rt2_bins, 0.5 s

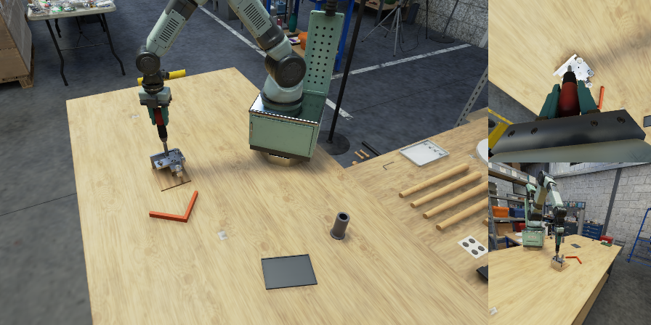R 250 -406 225, 0 0 -100, -27 96 0, 32. Camera 1030 166 841, -71 -24 -66, -32 95 1

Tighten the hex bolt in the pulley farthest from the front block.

0 148 152 176 129 128 127 255
